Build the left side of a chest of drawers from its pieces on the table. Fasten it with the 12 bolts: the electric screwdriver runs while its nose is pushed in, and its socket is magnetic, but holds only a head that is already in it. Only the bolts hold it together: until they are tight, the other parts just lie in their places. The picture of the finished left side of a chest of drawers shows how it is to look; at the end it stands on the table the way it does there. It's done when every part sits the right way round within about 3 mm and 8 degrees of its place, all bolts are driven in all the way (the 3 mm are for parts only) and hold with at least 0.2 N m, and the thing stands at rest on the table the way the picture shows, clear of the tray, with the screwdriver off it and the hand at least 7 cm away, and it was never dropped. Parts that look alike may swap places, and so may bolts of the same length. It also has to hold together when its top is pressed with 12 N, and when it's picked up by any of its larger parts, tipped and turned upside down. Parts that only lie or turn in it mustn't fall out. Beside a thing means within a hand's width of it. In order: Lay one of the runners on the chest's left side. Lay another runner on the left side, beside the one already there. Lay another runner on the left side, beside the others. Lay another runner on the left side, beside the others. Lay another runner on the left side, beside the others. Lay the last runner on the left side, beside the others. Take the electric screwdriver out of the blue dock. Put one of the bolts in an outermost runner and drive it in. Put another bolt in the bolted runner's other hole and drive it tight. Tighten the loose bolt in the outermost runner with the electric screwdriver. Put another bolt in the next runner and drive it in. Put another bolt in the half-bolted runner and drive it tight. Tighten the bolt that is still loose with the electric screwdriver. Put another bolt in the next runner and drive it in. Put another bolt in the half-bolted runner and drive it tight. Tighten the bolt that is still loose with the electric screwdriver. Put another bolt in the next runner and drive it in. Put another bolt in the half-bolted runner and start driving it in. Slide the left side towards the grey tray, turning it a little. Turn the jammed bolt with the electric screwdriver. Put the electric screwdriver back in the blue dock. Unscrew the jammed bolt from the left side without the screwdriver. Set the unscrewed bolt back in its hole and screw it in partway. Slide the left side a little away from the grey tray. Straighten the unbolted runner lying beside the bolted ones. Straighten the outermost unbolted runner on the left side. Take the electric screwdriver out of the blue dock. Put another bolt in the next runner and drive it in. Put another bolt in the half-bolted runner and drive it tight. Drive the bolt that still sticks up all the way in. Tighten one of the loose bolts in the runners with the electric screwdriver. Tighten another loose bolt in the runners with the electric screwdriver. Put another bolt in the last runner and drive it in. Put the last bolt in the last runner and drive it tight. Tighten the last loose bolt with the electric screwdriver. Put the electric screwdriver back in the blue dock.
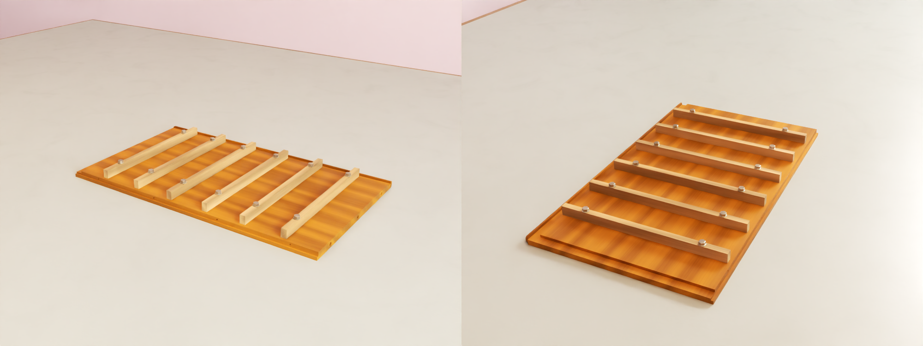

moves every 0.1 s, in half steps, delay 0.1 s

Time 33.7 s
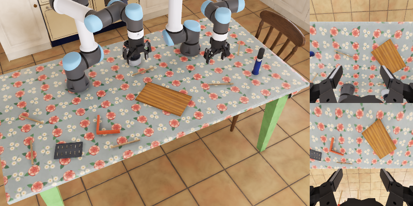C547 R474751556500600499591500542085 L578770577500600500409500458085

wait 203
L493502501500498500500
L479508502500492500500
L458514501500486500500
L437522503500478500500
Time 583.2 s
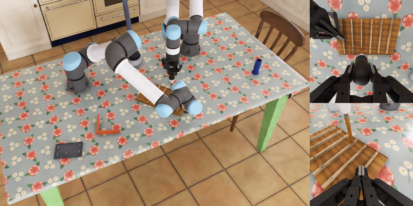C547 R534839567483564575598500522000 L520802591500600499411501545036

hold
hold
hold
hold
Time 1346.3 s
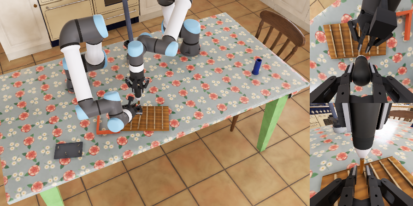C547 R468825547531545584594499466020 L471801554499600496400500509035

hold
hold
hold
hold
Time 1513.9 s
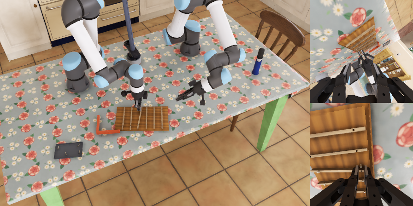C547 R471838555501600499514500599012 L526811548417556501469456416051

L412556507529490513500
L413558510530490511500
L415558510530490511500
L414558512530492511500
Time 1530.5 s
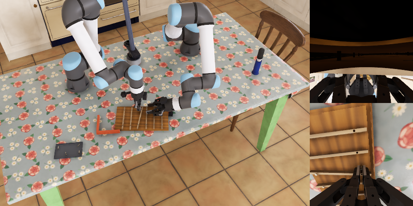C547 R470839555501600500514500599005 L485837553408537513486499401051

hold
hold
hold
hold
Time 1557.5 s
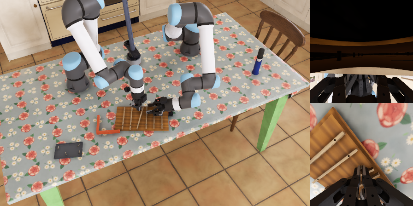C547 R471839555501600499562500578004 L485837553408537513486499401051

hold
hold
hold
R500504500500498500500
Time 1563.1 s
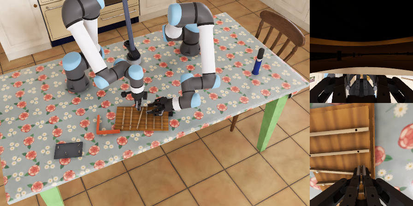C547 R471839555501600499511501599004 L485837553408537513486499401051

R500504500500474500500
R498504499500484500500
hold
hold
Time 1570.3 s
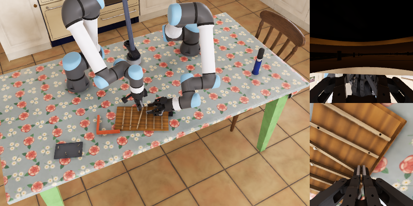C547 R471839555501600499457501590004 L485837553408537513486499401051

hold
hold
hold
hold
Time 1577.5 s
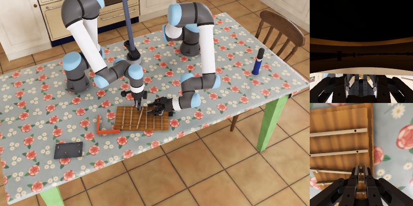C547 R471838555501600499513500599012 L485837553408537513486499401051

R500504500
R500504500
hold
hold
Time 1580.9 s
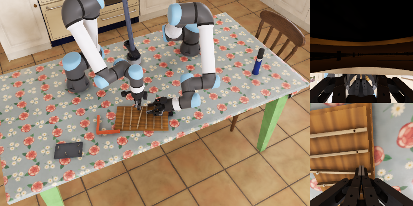C547 R471839555501600499514501599000 L485837553408537513486499401051

hold
hold
hold
hold
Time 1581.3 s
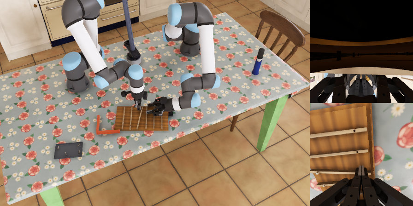C547 R471839555501600499514501599000 L485837553408537513486499401051

hold
hold
hold
hold
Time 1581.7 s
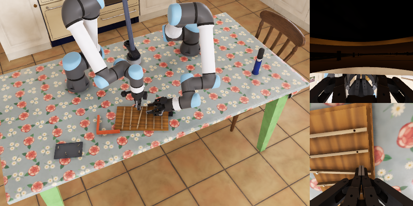C547 R471839555501600499514501599000 L485837553408537513486499401051

hold
hold
hold
hold
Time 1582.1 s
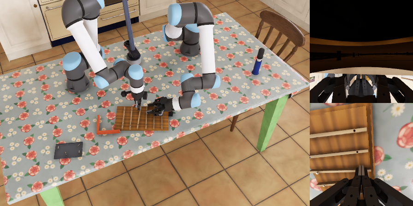C547 R471839555501600499514501599000 L485837553408537513486499401051

hold
hold
hold
hold
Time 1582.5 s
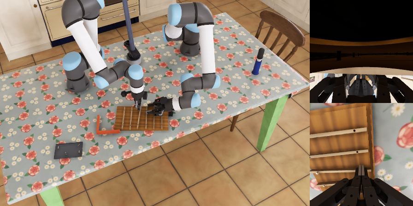C547 R471839555501600499514501599000 L485837553408537513486499401051

hold
hold
hold
hold
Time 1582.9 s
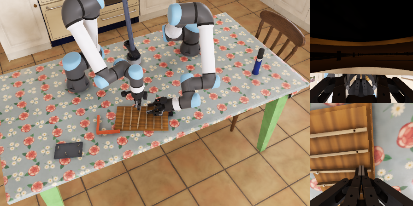C547 R471839555501600499514501599000 L485837553408537513486499401051

hold
hold
hold
hold
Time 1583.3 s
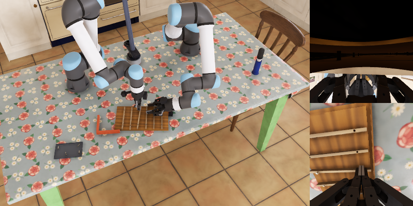C547 R471839555501600499514500599000 L485837553408537513486499401051

hold
hold
hold
hold
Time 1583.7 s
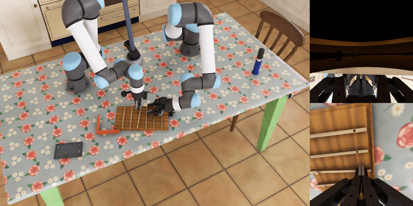C547 R471839555501600499514501599000 L485837553408537513486499401051

hold
hold
hold
hold
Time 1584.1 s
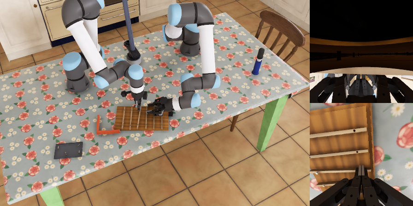C547 R471839555501600499514501599000 L485837553408537513486499401051

hold
hold
hold
hold
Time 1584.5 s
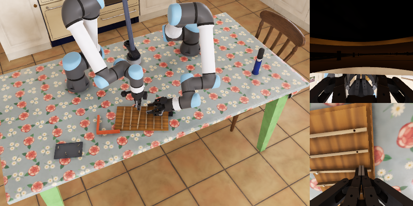C547 R471839555501600499514501599000 L485837553408537513486499401051

hold
hold
hold
hold
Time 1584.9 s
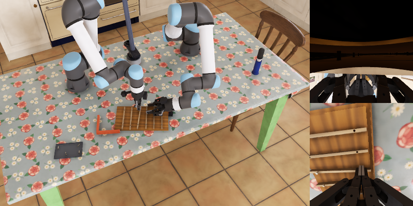C547 R471839555501600499514501599000 L485837553408537513486499401051

hold
hold
hold
hold
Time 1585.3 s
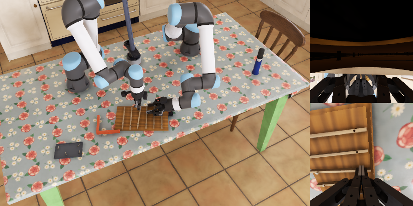C547 R471839555501600499514501599000 L485837553408537513486499401051

hold
hold
hold
hold
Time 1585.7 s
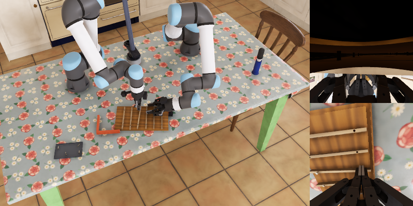C547 R471839555501600499514501599000 L485837553408537513486499401051

hold
hold
hold
hold
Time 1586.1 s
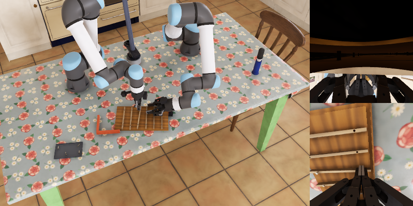C547 R471839555501600499514501599000 L485837553408537513486499401051

hold
hold
R500502500500500500514
R500502500500500500506
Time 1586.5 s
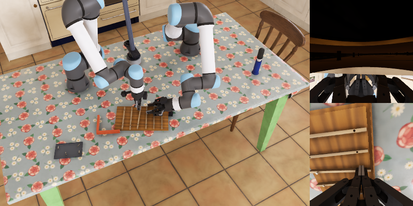C547 R471839555501600499514501599000 L485837553408537513486499401051

hold
hold
hold
R500502500
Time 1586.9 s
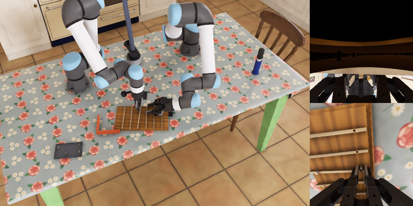C547 R471839555501600499514500599012 L485837553408537513486499401051

hold
R498504499
hold
hold
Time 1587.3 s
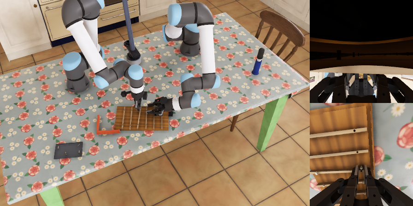C547 R470839555501600500514500599012 L485837553408537513486499401051

hold
R500504500
hold
hold
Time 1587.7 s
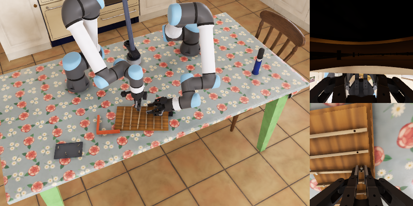C547 R470839555501600499514500599012 L485837553408537513486499401051

hold
hold
hold
hold
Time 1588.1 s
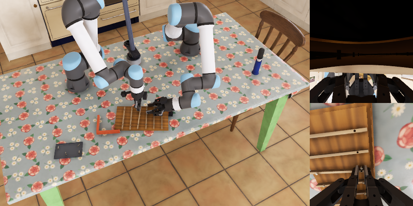C547 R471839555501600499514500599012 L485837553408537513486499401051

hold
hold
hold
hold
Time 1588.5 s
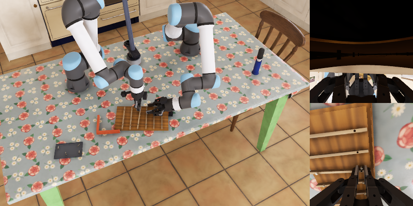C547 R471839555501600499514500599012 L485837553408537513486499401051

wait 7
R500506500
hold
R500506500
hold
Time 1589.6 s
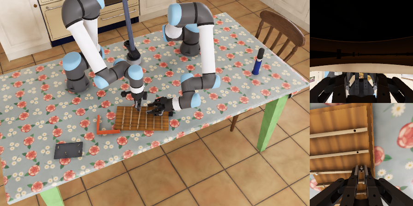C547 R471839555501600499514500599012 L485837553408537513486499401051

hold
hold
hold
hold
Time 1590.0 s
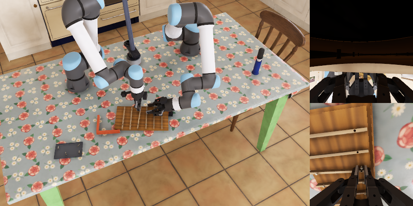C547 R471839555501600499514500599012 L485837553408537513486499401051

hold
hold
hold
hold
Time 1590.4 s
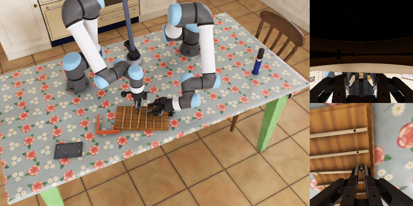C547 R471839555501600499514500599012 L485837553408537513486499401051

hold
hold
hold
hold
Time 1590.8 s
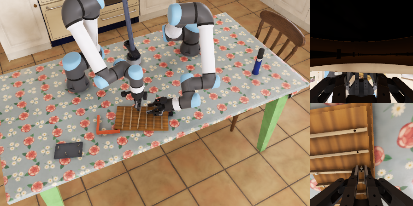C547 R471839555501600499514500599012 L485837553408537513486499401051

hold
hold
hold
hold
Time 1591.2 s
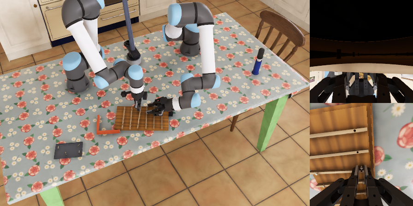C547 R471839555501600499514500599012 L485837553408537513486499401051

R500506500500500500494
R500506500500500500494
R500506500499500502495
hold
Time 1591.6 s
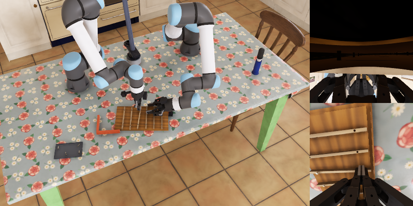C547 R471839555501600500514500599000 L485837553408537513486499401051

R500508500500500500494
hold
hold
hold
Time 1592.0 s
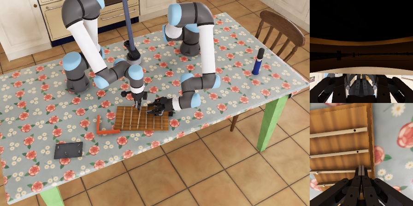C547 R471839555501600499514500599000 L485837553408537513486499401051

hold
hold
hold
hold
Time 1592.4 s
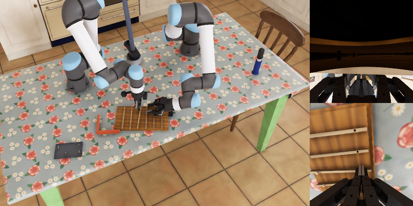C547 R471839555501600499514500599000 L485837553408537513486499401051

hold
hold
hold
hold
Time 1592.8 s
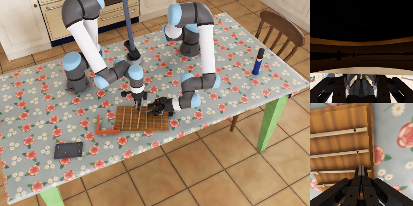C547 R471839555501600499514501599000 L485837553408537513486499401051

hold
hold
hold
hold
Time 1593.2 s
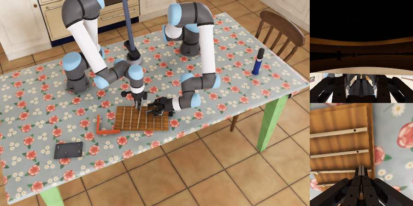C547 R471839555501600499514500599000 L485837553408537513486499401051

hold
hold
hold
hold
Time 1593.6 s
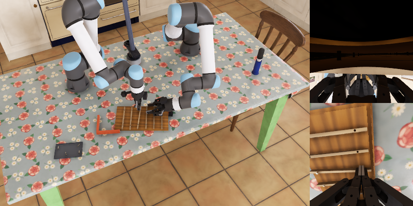C547 R471839555501600499514501599000 L485837553408537513486499401051

hold
hold
hold
hold
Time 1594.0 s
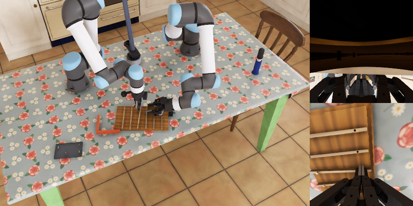C547 R471839555501600499514501599000 L485837553408537513486499401051

hold
hold
hold
hold
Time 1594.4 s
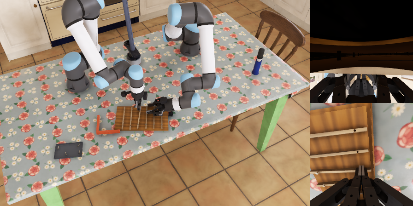C547 R471839555501600500514500599000 L485837553408537513486499401051

hold
R500508500500500500514
R500508500500500500506
R499508502
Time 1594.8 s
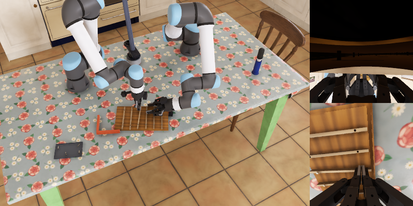C547 R471839555501600499514500599021 L485837553408537513486499401051

hold
hold
hold
hold
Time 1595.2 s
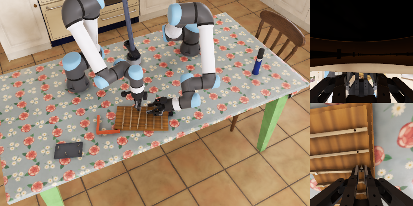C547 R471839555501600500514500599012 L485837553408537513486499401051

hold
R499504502
hold
hold
